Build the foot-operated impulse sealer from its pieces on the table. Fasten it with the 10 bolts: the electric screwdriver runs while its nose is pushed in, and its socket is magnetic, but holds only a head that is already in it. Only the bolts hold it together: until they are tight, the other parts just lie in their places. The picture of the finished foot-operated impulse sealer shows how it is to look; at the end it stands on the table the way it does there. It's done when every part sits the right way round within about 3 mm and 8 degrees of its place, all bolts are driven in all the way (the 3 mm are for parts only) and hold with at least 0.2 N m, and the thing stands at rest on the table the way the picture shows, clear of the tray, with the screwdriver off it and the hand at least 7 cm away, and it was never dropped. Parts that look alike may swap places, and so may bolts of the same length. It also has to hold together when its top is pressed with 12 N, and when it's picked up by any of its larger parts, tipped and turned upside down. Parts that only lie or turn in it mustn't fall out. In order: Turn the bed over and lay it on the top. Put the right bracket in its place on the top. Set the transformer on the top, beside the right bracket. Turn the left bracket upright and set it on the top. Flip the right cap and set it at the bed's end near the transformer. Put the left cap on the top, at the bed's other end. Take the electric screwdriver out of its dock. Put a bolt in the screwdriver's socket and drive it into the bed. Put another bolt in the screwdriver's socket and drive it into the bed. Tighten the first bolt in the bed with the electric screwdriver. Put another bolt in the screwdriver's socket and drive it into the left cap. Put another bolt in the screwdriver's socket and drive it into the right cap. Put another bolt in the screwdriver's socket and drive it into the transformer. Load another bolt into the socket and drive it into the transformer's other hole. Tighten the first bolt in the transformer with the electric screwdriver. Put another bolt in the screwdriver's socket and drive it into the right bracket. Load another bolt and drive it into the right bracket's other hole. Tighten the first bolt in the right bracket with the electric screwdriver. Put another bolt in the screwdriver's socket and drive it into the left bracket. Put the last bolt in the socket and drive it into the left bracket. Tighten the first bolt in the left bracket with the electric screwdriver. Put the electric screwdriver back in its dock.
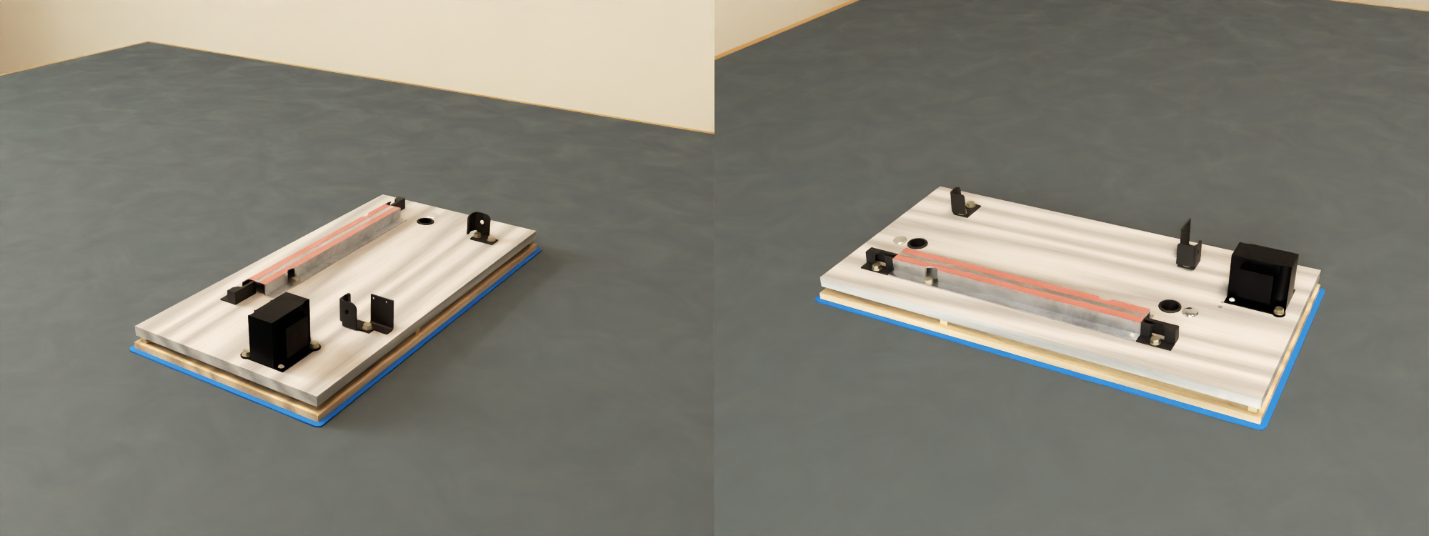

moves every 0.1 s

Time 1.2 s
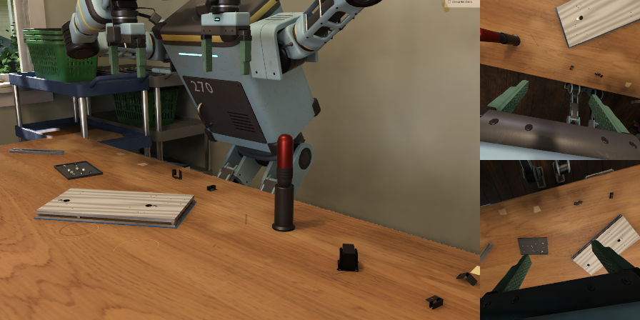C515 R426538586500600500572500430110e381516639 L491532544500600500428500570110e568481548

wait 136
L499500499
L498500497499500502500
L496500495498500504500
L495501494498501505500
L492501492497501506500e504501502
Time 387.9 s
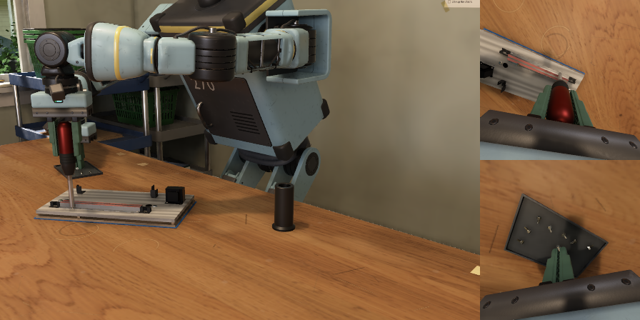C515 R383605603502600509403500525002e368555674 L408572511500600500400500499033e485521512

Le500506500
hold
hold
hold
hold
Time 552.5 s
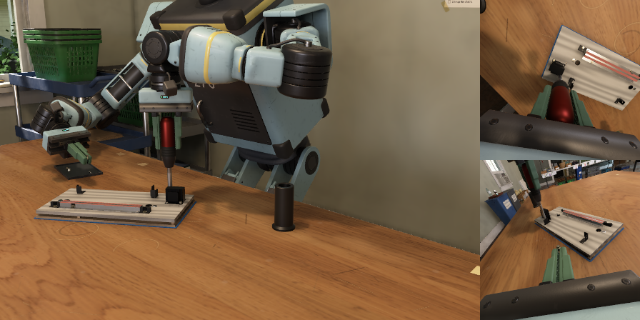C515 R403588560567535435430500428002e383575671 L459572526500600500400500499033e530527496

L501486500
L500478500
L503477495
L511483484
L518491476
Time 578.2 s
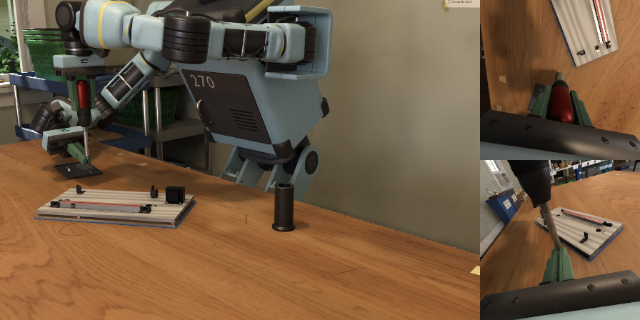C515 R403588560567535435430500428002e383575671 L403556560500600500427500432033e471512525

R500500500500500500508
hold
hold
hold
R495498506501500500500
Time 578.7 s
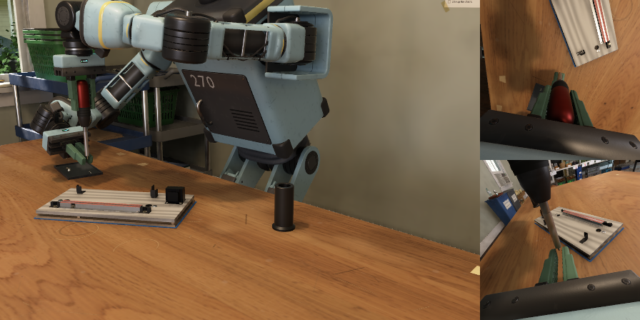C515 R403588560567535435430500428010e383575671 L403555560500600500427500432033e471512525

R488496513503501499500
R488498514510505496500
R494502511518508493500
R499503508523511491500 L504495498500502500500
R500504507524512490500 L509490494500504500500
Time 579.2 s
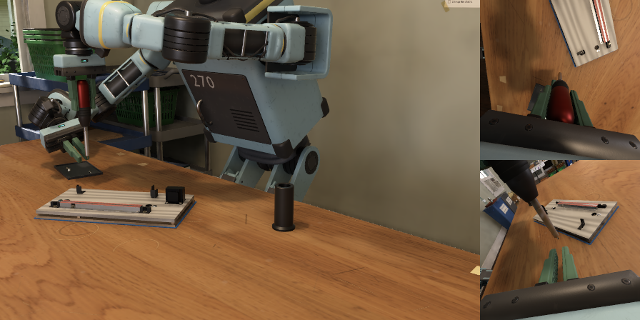C515 R399588566564545437424523440010e379569676 L404555560500600500426500433033e471512525

R500504507524513490500 L520492487500509500500
R500505507524514491500 L531500479500514500500
R500505506523515492500 L538506475500517500500
R499505506523516492500 L540508475500518500500
R499505507523517492500 L541509475500518499500
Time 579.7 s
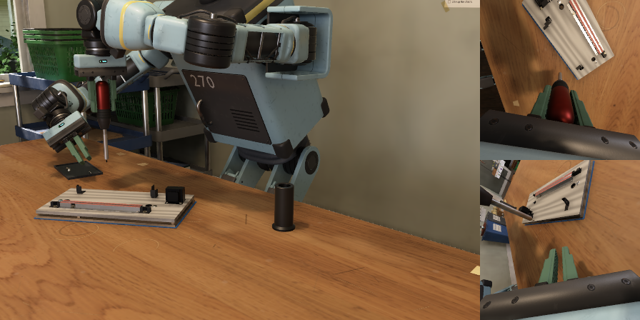C515 R398591570556561444419555479010e374563677 L420555549499600499411499454033e486514511

R499504507522518492505 L542509475500518499500
R500504507521518493500 L541509476501518499500
R500503507521519494497 L540508477501518500500
R500503507521520494500 L539509477500518500500
R500504507520521494500 L536511478500517499500
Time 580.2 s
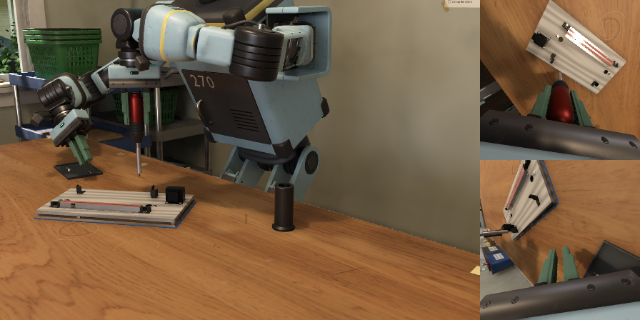C515 R398593574547575453429563531011e372559676 L442561536499600500401499486033e509519500

R499504508519521495500 L526512484500512499500
R499505508519522496500 L514513491500507499500
R499505508518523497500 L505509497
R499504507518523497504
R500503507517523497500
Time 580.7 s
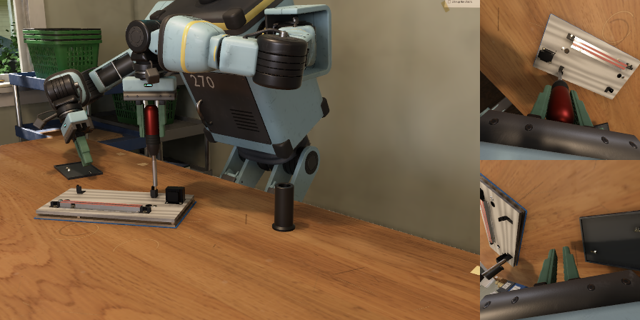C515 R398595578535587465457549576015e370557673 L450566531500600500400500499033e518522498

R500503507516524498500
R499503507515525499500 L500499500
R499503507515525500500
R499503508514525501500
R499503508514526501503
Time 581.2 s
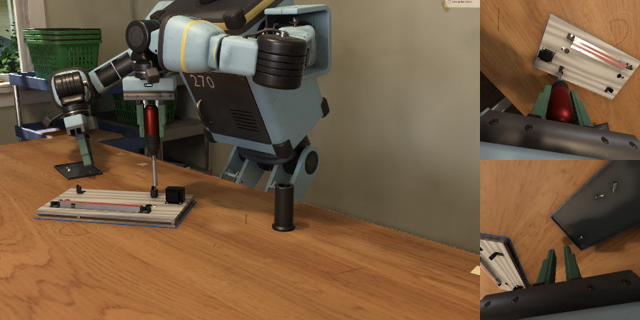C515 R397597582522595477499524597015e370558669 L450566531500600500400500498033e518522498

R499503508513527502500
R499503507512527503494
R499503507511526503500
R500503507510526504500
R500503508510527505500
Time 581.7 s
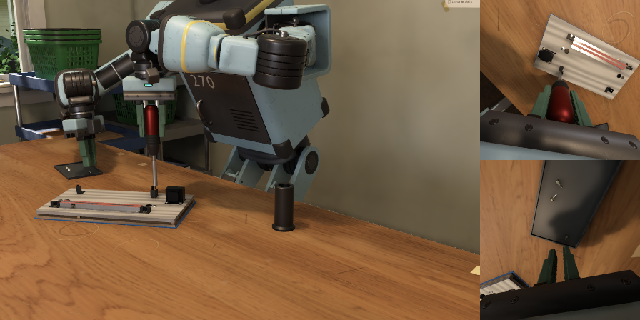C515 R397599586509599490546505589012e371559664 L450566531500600500400500498033e518522498

R499502507509526505500
R499501506507521505500
R500501505505515504500e500500494
R500501503502509502500
R500500501
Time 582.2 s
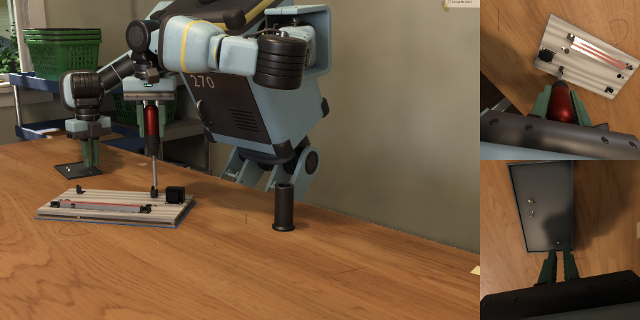C515 R396599589500600500573501568012e372561660 L450566531500600500400500498033e518522498

hold
hold
hold
hold
hold
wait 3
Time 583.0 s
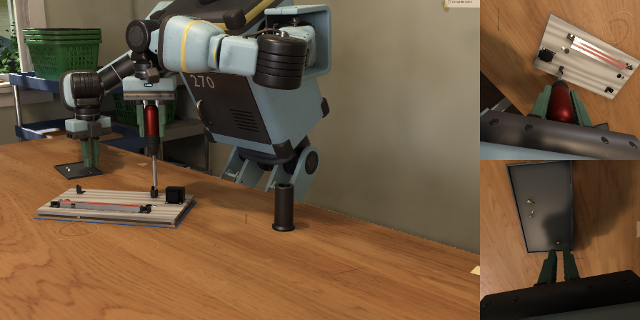C515 R396599589500600499573501568012e372561660 L450566531500600500400500498033e518522498

hold
hold
hold
hold
hold
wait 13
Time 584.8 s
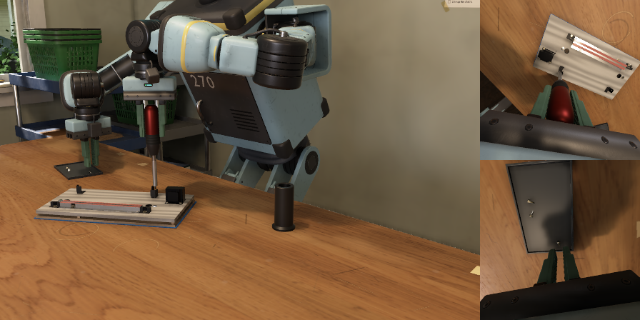C515 R396599589500600499573501568012e372561660 L450566531500600500400500498033e518522498

hold
hold
hold
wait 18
R499501501 L500500500
R496503504 L500504499
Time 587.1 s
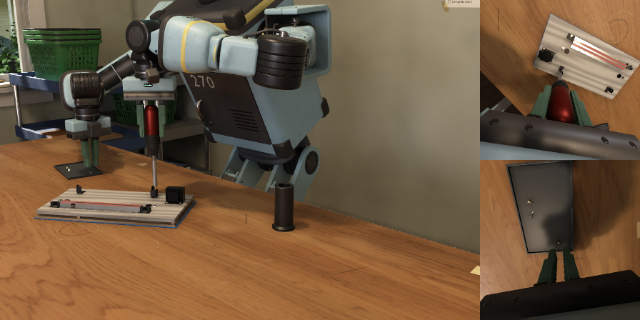C515 R396600589500600499573501568012e372561660 L450566531500600500400500498033e518522498

R493506507 L501509499
R493508507 L501508499
R495508506 L500504500
R497507504 L500503500
R499506501 L500502501
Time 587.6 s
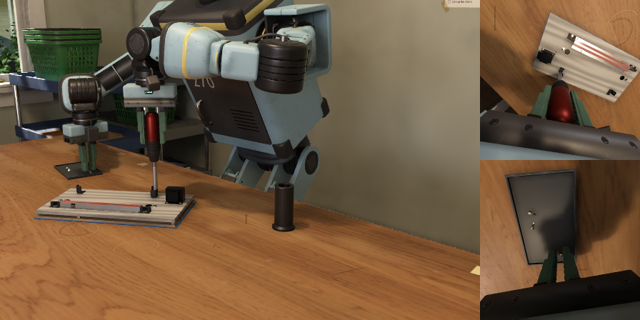C515 R393603592500600499573501568012e372561665 L450570531500600500400500498033e519524498

R500505500 L500501500
R500504500
R500503500
hold
hold
hold
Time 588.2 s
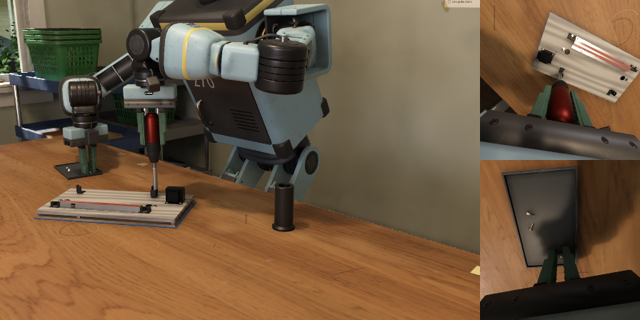C515 R393605592500600499573501568012e372561665 L450570531500600500400500498033e519524498

Re506509499 Le500510501
hold
hold
hold
hold
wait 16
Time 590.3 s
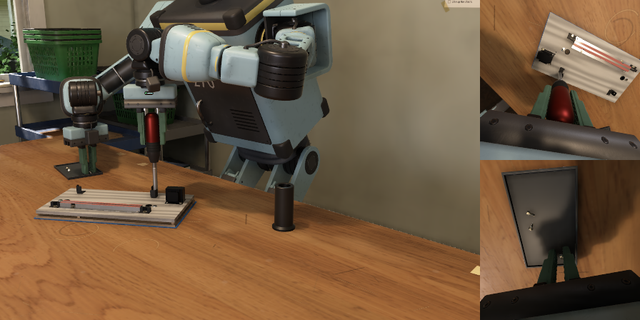C515 R393605592500600499573501568012e374564665 L450570531500600500400500498033e518527498

R500500500500500500496
L500501500
L500503500
R500500500500500500497 L500504500
L499505500
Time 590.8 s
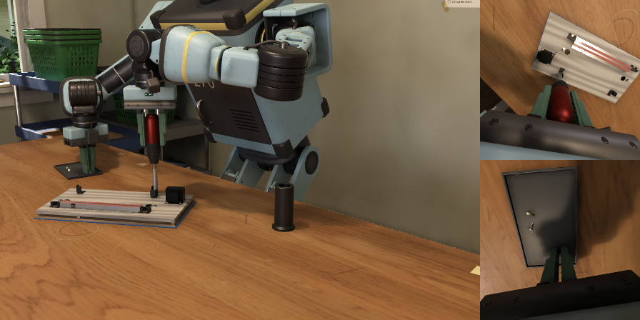C515 R393605592500600499573501568006e374564665 L450571531500600500400500498033e518527498

hold
R499499500 L500504499500500501500
R497497503 L501503500
R495496505
R495500505
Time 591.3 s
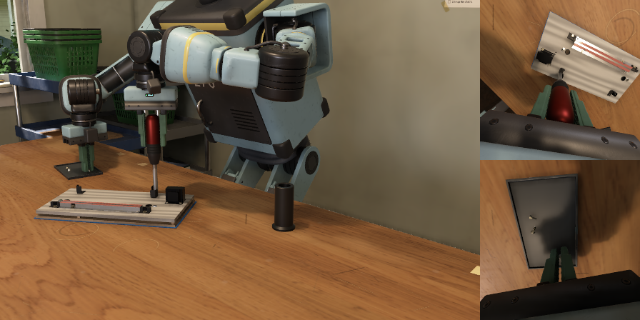C515 R392604593500600499573501568006e373563667 L450571531500600500400500498033e519528498

R496503503
R498503501
hold
L499503500
hold
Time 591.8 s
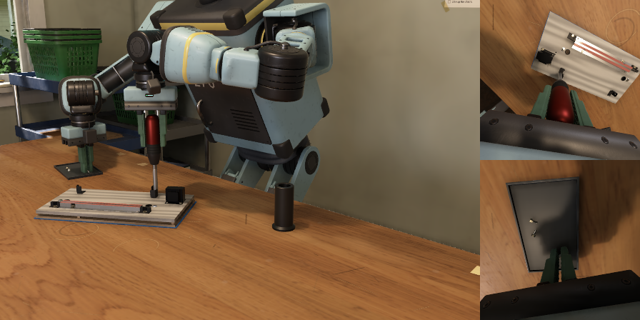C515 R391605594500600499573501568006e373563668 L450572531500600500400500498033e519528498

hold
hold
hold
hold
hold
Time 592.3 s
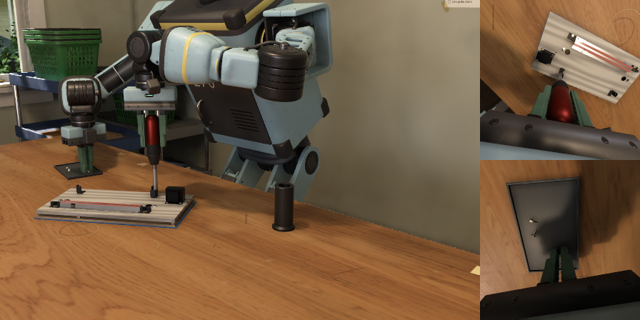C515 R391605594500600499573501568006e373563668 L450572531500600500400500498033e518528498

hold
Re512517499 Le499521503
hold
hold
R499500500
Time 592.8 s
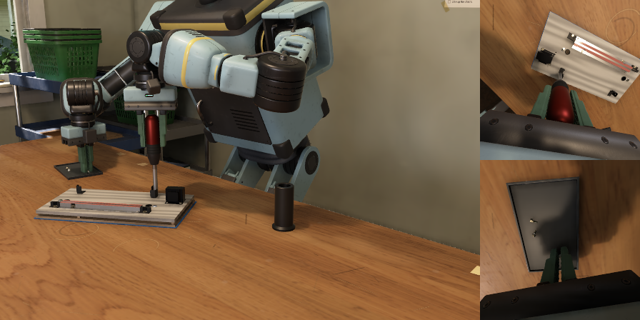C515 R391605594500600499573501568006e376567668 L450572531500600500400500498033e518533499

hold
hold
hold
hold
hold
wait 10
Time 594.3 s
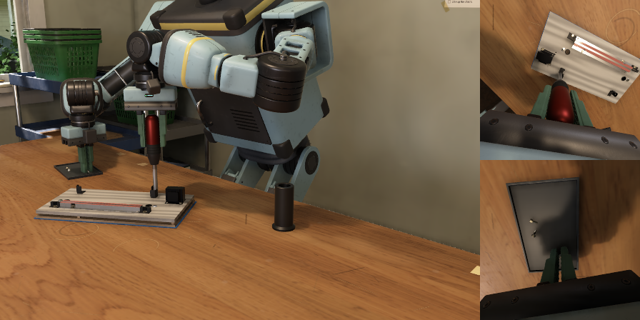C515 R391605594500600499573501568006e376567668 L450572531500600500400500498033e518533499

hold
hold
hold
hold
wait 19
R500500500500500500506 L500502500
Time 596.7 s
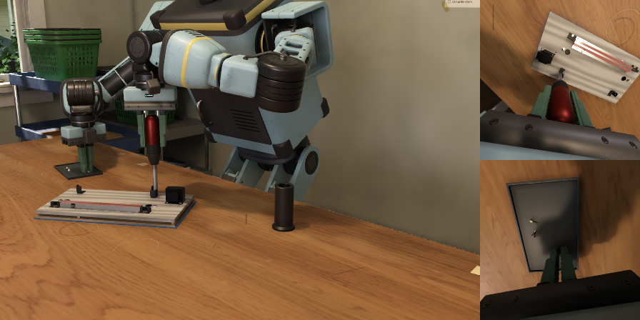C515 R391605594500600499573501568006e376567668 L450572531500600500400500498033e518533499

L500499500
L500494500e501490498
L498486500500501500500e499480497
R500499500 L495478502500503500500e495473498
R501493499500500499500 L483477508500508500500e481473502
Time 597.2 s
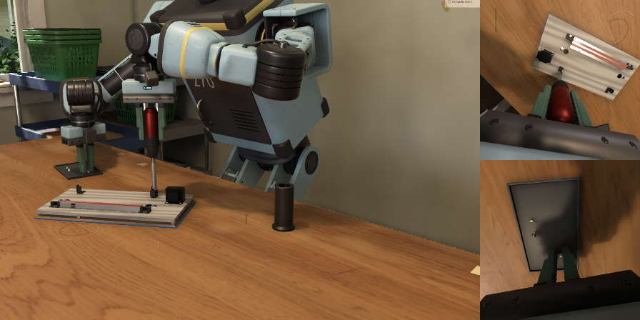C515 R391605594500600499574501568012e376567668 L449566531500600500400500500033e517525498

R503486497499500498500 L471478514500514500500
R506486493496500497503 L464478518500518500500e461483511
R509490490495500495500 L464477519500519501500e463475513
R507495493497500496496 L465477519500518501500
L465477518500518501500
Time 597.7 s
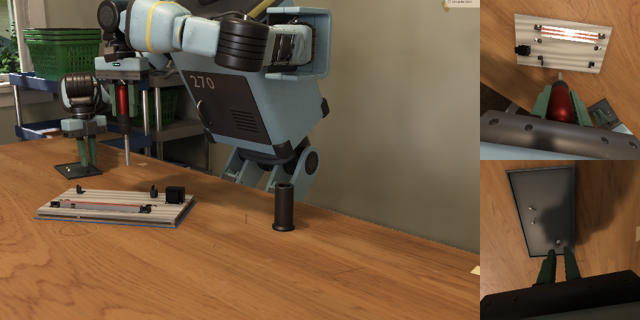C515 R394599590506600494574500568015e376567665 L431555540500600500405500531033e498514504

R500499499 L464479517500518500500e466484520
R500500500500500500506e500498501 L467481516500517500500
L475485513500513501500
L483488509500508501500e488483512
L492497504500504500500
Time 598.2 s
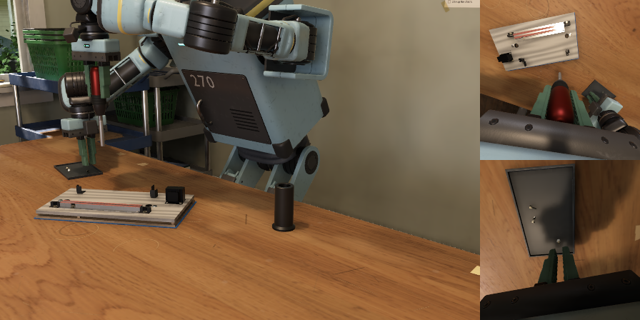C515 R394599590506600494574499568011e376567666 L416546548500600500417500555033e484506514

hold
hold
hold
hold
hold
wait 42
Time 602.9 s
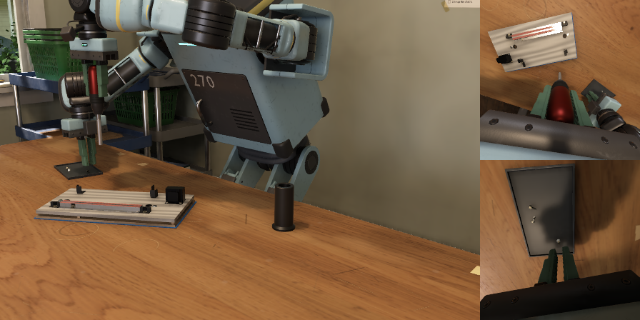C515 R394599590506600494574500568011e376566666 L415546548499600500417499556033e483504514

R499504500499504500500
R499509500499508500500
R500511500500510500500
R500511499500510500500
R500509499
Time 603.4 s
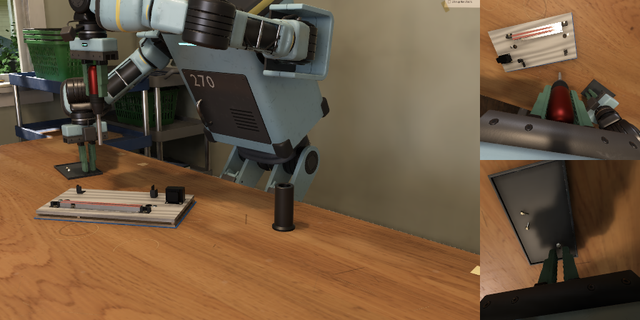C515 R394604590505600493583500556011e378569667 L415546548499600500417499556033e483504514

R500507500499502500500
hold
hold
L500499500
hold
Re504506498
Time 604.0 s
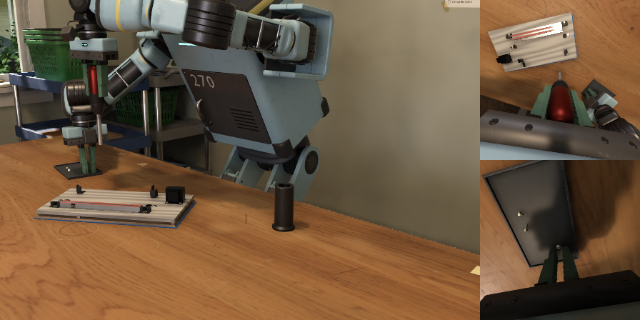C515 R394605590505600492583501556011e378569668 L415546548499600500417499556033e483504514

hold
R500501500
hold
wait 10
R500501500500500500497
R500501500500500500497
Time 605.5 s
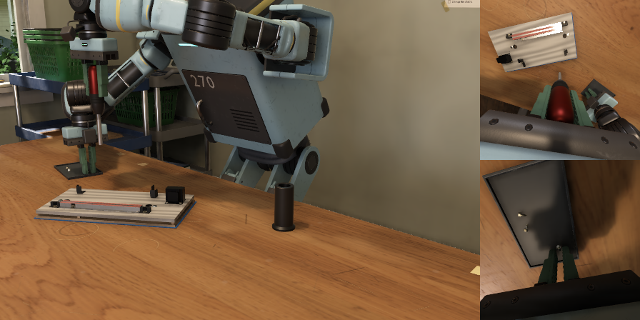C515 R394605590505600492583500556007e379571668 L415546548499600500417499556033e483505514

R500501500500500500497
hold
hold
hold
R500501500500500500497
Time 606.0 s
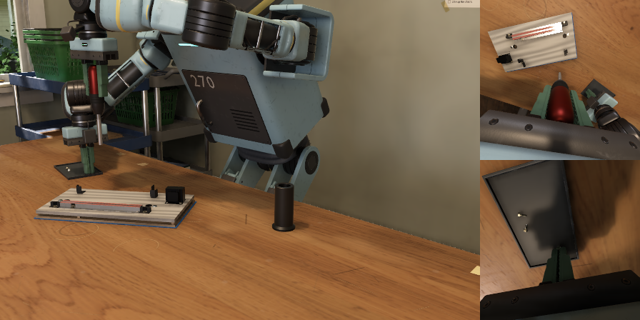C515 R394605590505600492583500556002e379571668 L415546548499600500417499556033e483505514

hold
hold
R500501500500500500504
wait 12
R500493499500499500500 L494500505500502500500
R501483498499496500500 L485501511500504500500
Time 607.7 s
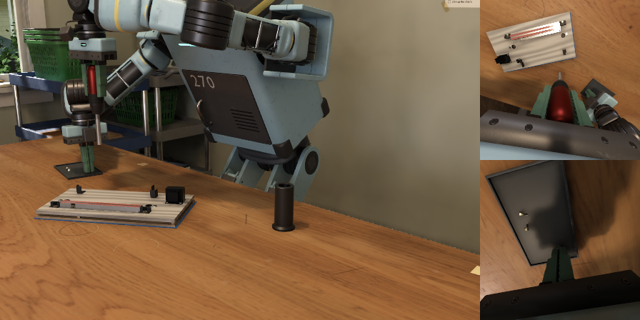C515 R394603590505600492582500557002e379571667 L413546549500600500418499558033e482505515

R502483496496488499500 L477504519500505500500
R502490493493479497500 L472507525500506500500
R503496492491473496500 L476510523
R503497491490472497500 L484512515500502500500
R503497491489473498500 L493509506
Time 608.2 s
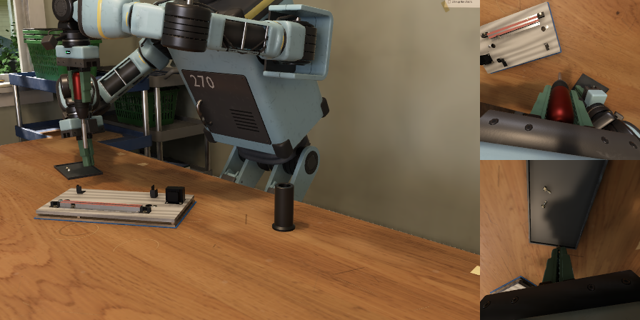C515 R395598586515597482551508585002e377568668 L402551560500600501423500563033e471507525

R503497490488473499500 L498503501500500501500
R503498491488473499500 L500500500
R503498491487473500500
R503498491486473501500
R503497491486473501500
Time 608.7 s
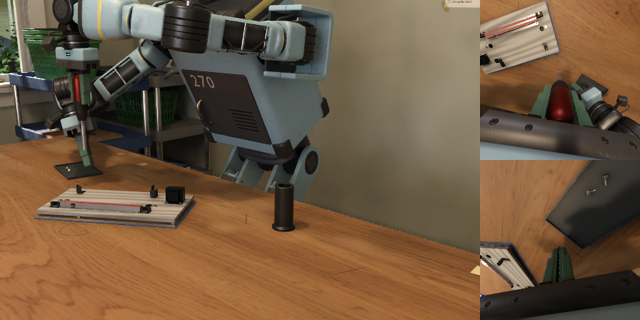C515 R397597581528591470504530595002e376566671 L402551560499600500423499563033e471507526

R503496491485474502500
R502496491484475503500
R502496492484476503500
R503496491483476503500
R503497491482476504500
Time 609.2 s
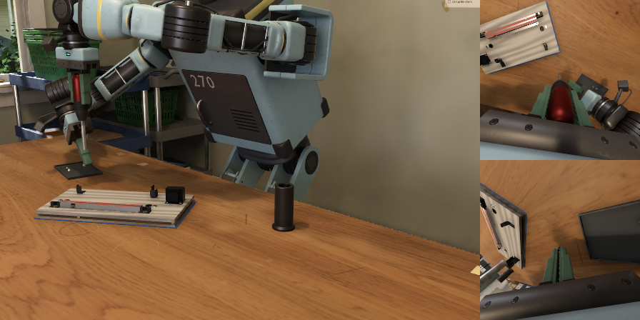C515 R398595576540582460460555573002e376566673 L402551560499600500423499563033e471507526

R503497491482477505500
R502496491481478506500
R502496491481478506500
R503496492480479507500
R503496491479479507500
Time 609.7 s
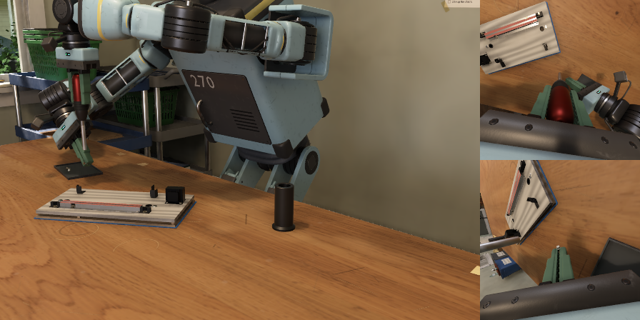C515 R400593571549571450431567528002e377568674 L402551560499600500423499563033e471507526

R503496491479480508500
R503496492479481508500
R502496492478482509500
R502496491477483509500
R502496491477483509500
